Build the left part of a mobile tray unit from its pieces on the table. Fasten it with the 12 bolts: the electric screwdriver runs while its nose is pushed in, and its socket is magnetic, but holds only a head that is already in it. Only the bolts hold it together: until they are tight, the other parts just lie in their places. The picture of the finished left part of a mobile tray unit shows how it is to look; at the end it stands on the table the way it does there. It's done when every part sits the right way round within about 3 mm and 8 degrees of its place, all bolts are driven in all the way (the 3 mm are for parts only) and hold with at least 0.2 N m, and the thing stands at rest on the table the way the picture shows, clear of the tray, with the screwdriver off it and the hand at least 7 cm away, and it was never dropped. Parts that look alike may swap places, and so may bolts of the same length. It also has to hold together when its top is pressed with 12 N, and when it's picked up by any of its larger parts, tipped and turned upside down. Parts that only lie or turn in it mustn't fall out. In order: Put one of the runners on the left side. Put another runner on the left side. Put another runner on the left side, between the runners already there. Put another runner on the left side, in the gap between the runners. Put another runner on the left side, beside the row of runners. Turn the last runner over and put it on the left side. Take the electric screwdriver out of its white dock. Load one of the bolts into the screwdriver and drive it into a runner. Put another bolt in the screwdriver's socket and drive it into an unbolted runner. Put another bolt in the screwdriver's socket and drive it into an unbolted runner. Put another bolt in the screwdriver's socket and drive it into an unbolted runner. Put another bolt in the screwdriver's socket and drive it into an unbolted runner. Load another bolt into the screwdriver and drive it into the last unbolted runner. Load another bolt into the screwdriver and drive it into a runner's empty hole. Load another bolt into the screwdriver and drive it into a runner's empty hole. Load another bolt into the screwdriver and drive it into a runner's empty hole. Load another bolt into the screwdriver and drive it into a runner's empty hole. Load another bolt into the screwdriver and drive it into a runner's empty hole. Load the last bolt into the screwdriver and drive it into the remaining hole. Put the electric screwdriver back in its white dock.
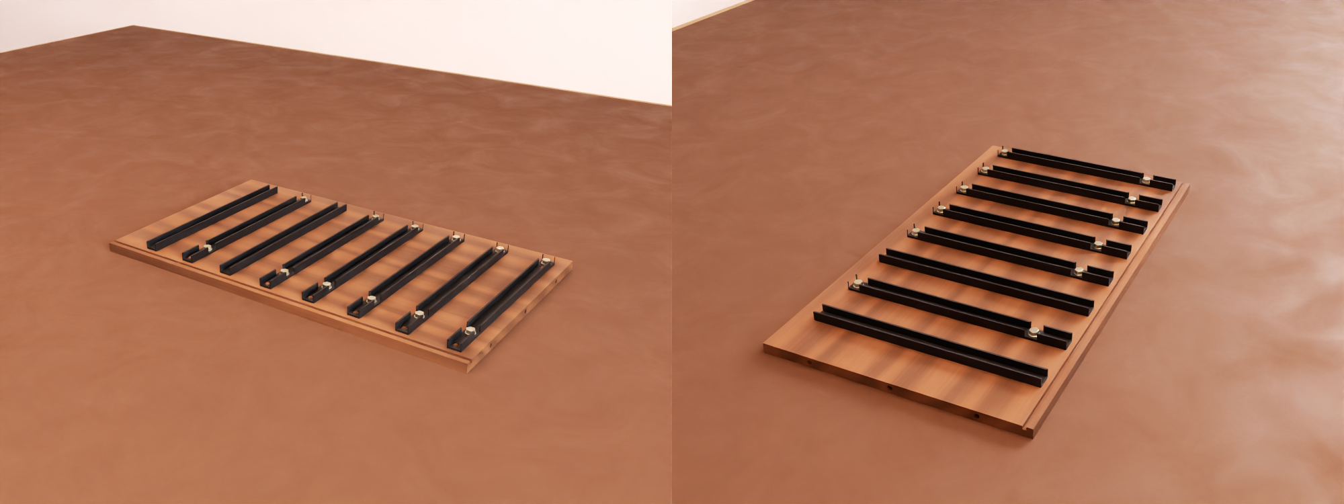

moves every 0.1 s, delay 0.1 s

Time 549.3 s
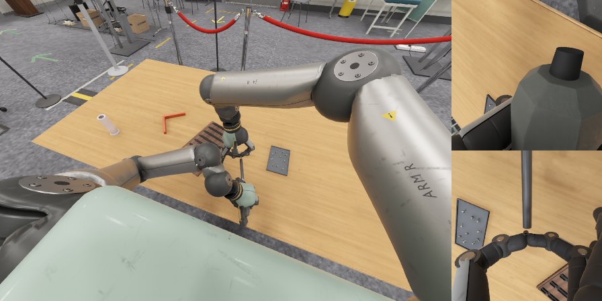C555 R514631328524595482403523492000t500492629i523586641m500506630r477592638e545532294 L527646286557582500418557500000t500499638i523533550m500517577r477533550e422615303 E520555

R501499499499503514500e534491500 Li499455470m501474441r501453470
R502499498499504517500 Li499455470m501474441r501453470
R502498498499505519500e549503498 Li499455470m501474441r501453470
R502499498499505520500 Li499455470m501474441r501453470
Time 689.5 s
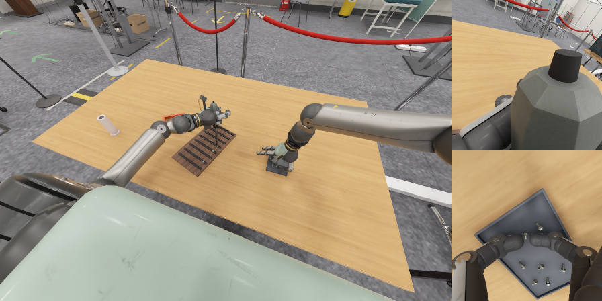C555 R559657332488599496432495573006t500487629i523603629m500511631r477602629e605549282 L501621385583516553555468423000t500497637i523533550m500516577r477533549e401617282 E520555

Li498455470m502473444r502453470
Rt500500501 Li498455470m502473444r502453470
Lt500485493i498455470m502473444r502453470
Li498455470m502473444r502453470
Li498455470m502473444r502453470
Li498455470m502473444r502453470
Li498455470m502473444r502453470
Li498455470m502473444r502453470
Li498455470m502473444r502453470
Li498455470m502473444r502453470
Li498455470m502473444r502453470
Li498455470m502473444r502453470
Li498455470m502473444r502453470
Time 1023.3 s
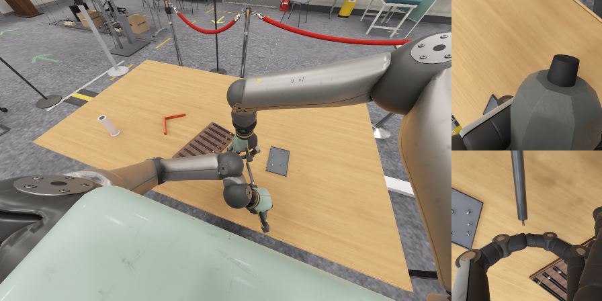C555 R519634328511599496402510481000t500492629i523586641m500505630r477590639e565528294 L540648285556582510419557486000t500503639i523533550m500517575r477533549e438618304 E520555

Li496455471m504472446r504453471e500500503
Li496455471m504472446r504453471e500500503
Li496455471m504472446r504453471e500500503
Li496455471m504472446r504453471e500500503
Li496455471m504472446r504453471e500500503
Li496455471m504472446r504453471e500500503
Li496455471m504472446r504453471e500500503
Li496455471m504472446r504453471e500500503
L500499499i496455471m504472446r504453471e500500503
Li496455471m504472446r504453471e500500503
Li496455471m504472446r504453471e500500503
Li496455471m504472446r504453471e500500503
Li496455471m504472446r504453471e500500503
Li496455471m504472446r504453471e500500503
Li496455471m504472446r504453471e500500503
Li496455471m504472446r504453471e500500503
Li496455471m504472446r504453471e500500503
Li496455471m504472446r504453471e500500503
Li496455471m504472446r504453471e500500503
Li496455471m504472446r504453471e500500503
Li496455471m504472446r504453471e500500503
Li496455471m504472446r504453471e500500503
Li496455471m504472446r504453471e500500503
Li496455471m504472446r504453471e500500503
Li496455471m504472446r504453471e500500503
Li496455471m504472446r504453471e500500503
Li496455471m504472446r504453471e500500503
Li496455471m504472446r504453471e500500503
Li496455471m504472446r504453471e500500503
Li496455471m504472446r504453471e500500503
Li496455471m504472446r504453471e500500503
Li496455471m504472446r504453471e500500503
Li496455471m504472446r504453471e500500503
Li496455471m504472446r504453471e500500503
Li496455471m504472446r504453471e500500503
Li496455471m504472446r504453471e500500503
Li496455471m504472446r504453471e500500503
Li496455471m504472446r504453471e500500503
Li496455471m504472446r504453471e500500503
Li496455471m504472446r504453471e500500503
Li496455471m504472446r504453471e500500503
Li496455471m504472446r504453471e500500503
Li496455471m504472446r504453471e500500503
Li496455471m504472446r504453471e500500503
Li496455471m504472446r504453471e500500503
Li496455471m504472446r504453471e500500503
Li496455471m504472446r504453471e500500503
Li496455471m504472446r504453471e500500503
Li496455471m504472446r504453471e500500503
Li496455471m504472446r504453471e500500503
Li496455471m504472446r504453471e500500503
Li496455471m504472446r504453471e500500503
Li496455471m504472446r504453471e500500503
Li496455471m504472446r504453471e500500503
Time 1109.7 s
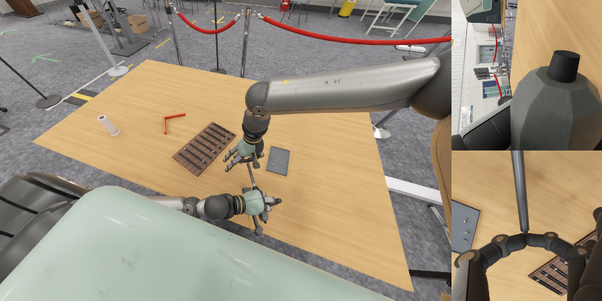C555 R520632323500600500402500482000t500491629i523586641m500506631r477587641e579528291 L547637286595525518475597498000t500504640i523533549m500518574r477533549e401621274 E520555

L499488501504501482500i496455472m505473445r505453471
R501500498 L499491502503500488500i496455472m505473445r505453471
R501500499 Li496455472m504471447r505453471
R500500502 Li496455472m504471447r505453471
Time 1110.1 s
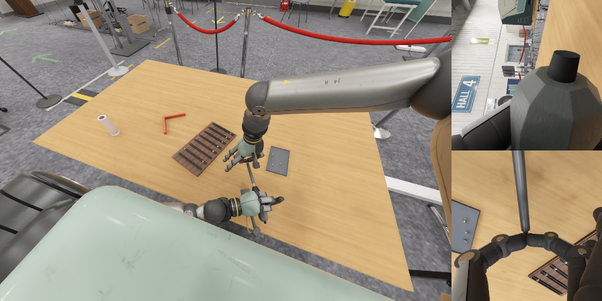C555 R520632323500600500402500482000t500491629i523586641m500506631r477587641e579528291 L547632286598501518498600503000t500504640i523533549m500518574r477533549e400622270 E520555

R500500505 L500499501500501500500i496455472m504471447r505453471
R499499508 L500499499i496455472m504471447r505453471
R498499509 Li496455472m504471447r505453471
R498499506 Li496455472m504471447r505453471
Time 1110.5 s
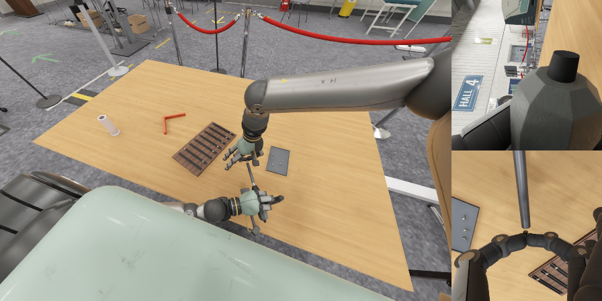C555 R520632326500600499402500482000t500491629i523586641m500506631r477587641e577529292 L547632287598500518500600503000t500504640i523533549m500518574r477533549e400621270 E520555

Li496455472m504471447r505453471
Li496455472m504471447r505453471
R501499499 Li496455472m504471447r505453471
Li496455472m504471447r505453471
Li496455472m504471447r505453471
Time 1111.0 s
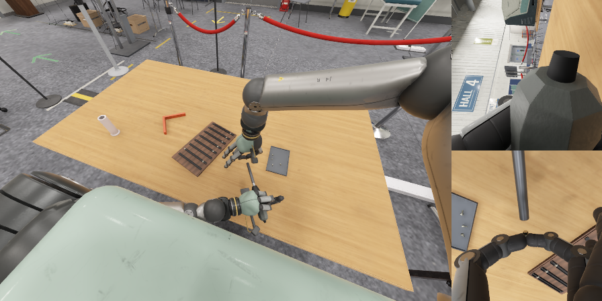C555 R520632328500600499402500482000t500491629i523586641m500506631r477587641e576529292 L547632286598500518500600503000t500504640i523533549m500518574r477533549e400621270 E520555

Li496455472m504471447r505453471
Li496455472m504471447r505453471
Li496455472m504471447r505453471
Li496455472m504471447r505453471
Li496455472m504471447r505453471
Li496455472m504471447r505453471
Li496455472m504471447r505453471
Li496455472m504471447r505453471
Li496455472m504471447r505453471
Li496455472m504471447r505453471
Li496455472m504471447r505453471
Li496455472m504471447r505453471
Li496455472m504471447r505453471
Li496455472m504471447r505453471
Li496455472m504471447r505453471
Li496455472m504471447r505453471
Li496455472m504471447r505453471
Li496455472m504471447r505453471
Li496455472m504471447r505453471
Li496455472m504471447r505453471
Li496455472m504471447r505453471
Li496455472m504471447r505453471
Li496455472m504471447r505453471
Li495455472m504471447r505453471
Li495455472m504471447r505453471
Li495455472m504471447r505453471
Li495455472m504471447r505453471
Li495455472m504471447r505453471
Li495455472m504471447r505453471
Li495455472m504471447r505453471
Li495455472m504471447r505453471
Li495455472m504471447r505453471
Li495455472m504471447r505453471
Li495455472m504471447r505453471
Li495455472m504471447r505453471
Li495455472m504471447r505453471
Li495455472m504471447r505453471
Li495455472m504471447r505453471
Li495455472m504471447r505453471
Li495455472m504471447r505453471
Li495455472m504471447r505453471
R501498496496500500500 Li495455472m504471447r505453471
R501498494491500499500 Li495455472m504471447r505453471
R501499492489500498500 Li495455472m504471447r505453471
R502499491488500498500 Li495455472m504471447r505453471
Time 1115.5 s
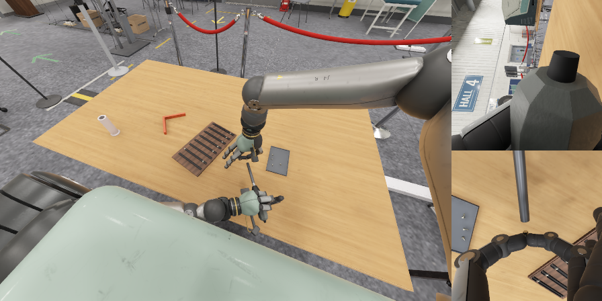C555 R520632327501600493402499482000t500491629i523586641m500506631r477587641e574529293 L547632286598500518500600503000t500504640i523533549m500518574r477533549e400621270 E520555

R501499492492500498500 Li495455472m504471447r505453471
R501499494497500499500 Li495455472m504471447r505453471
R502499495 Li495455472m504471447r505453471
R502501496e500498499 Li495455472m504471447r505453471
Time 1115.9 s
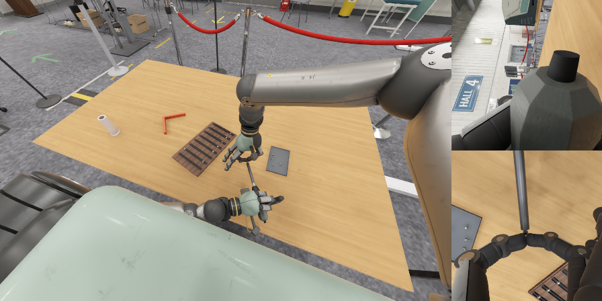C555 R520632324503598481402500482000t500491629i523586641m500506631r477587641e570530294 L547632286598500518500600503000t500504640i523533549m500518574r477533549e400621270 E520555

R501502497 L500499501i495455472m504471447r505453471
R500502497501500500500 Li495455472m504471447r505453471
R501502496504500501500 L500501502500500505500i495455472m504471447r505453471
R502502495506500501500 L501504501499500510500i495455472m504471447r505453471
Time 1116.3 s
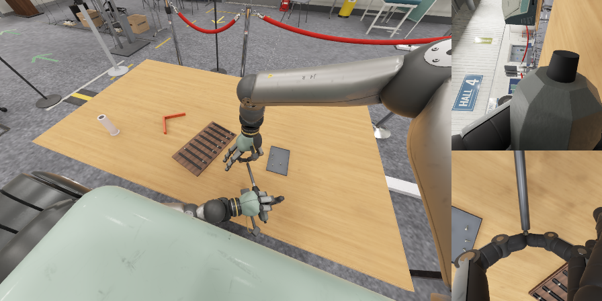C555 R520632323503598482402500482000t500491628i523586641m500506630r477587641e570529294 L547631286598499518500600502000t500504640i523533549m500518574r477533549e400622270 E520555

R502500496508500501500 L501506501499500515500i495455472m504471447r505453471
R501498496510500502500 L499508502499500519500i495455472m504471447r505453471
R500498496508500502500 L498510502498501520500i495455472m504471447r505453471
L498511502497501521500i495455472m504471447r505453471
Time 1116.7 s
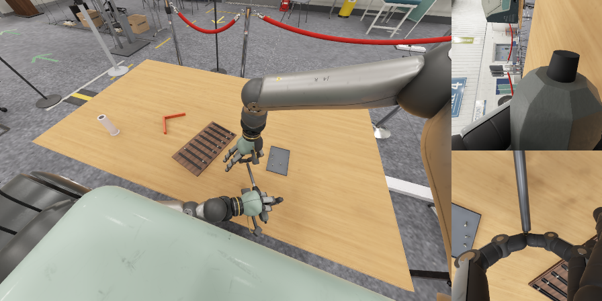C555 R520632323501600493402500482000t500491628i523586641m500506630r477587641e576528292 L547635286596518519482598499000t500504640i523533549m500518574r477533549e401621271 E520555

L497511501497500521500i495455472m504471447r505453471
L496510501497500521500i495455472m504471447r505453471
L495510500497501520500i495455472m504471447r505453471
R501500496 L495510500496501520500i495455472m504471447r505453471
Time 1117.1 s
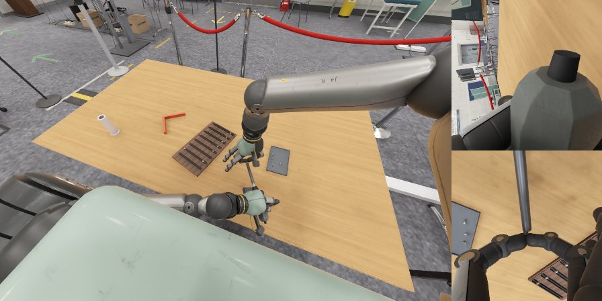C555 R520632323500600496402500482000t500491628i523586641m500506631r477587641e578528292 L545641286587546518455589495000t500504640i523533549m500518574r477533549e405622277 E520555

L494509500496501519500i495455472m504471447r505453471
L494507500497501517500i495455472m504471447r505453471e529491540
L494507499498501516500i495455472m504471447r505453471e538488545
R500500496 L495507499498501516500i495455472m504471447r505453471e548488546
